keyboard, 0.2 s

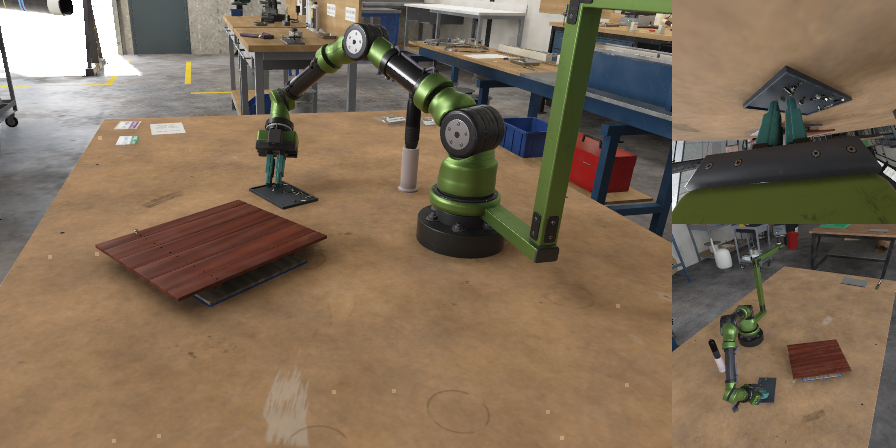R -138 434 1250, -5 74 -67, 100 0 -7, 11. Camera 459, 1 40 92, 100 -2 0

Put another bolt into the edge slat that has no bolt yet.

> d1 f3
